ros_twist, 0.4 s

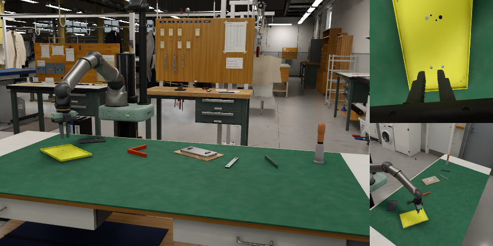R 723 33 110, 0 1 -100, -84 55 0, 19. Base. Camera 2289 1034 532, -95 -24 -20, -24 97 1

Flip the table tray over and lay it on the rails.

twist: {linear: {x: 0.063, y: -0.128, z: -0.078}, angular: {x: -0.02, y: 0.00, z: -0.02}}
gripper: {position: 0.015}
cmd_vel: {linear: {x: 0.000, y: 0.000}, angular: {z: 0.000}}
